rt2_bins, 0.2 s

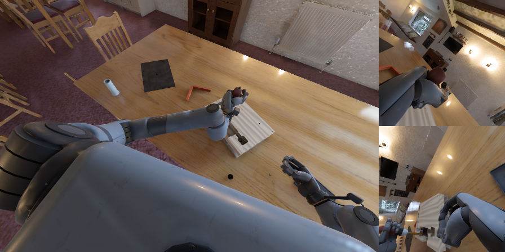R 359 -287 120, 35 94 1, 77 -29 -57, 0, tips 18 39 107, 24 50 109, 6 43 72, -13 41 64. L 552 -70 209, 65 -74 -18, -75 -66 -3, 0, tips 38 -59 105, 24 -37 70, 6 -36 69, -13 -33 63. Base. Head 21 62. Camera 111 23 647, 43 17 -88, 36 -93 0

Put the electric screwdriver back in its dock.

0 128 128 128 128 128 128 255 128 128 128 128 128 128 128 128 128 128 128 128 131 127 124 132 132 128 255 128 128 128 128 128 127 128 128 127 128 128 128 128 128 128 128 128
